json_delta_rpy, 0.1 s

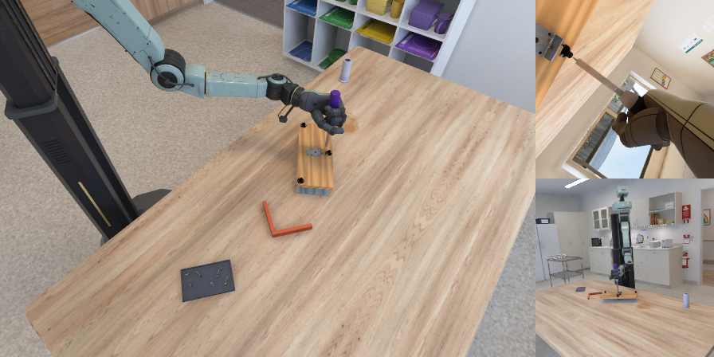R 699 -341 232, 1 -100 -6, 100 1 -2, 0, tips 44 76 123, 27 49 77, 7 48 77, -13 45 71. Base. Camera 229 -986 945, 21 59 -78, 94 -34 0

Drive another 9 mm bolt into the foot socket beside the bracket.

{"arm": {"position": {"x": 5.4, "y": 3.3, "z": -4.4}, "rotation": {"roll": -0.8, "pitch": 0.7, "yaw": 0.7}}}
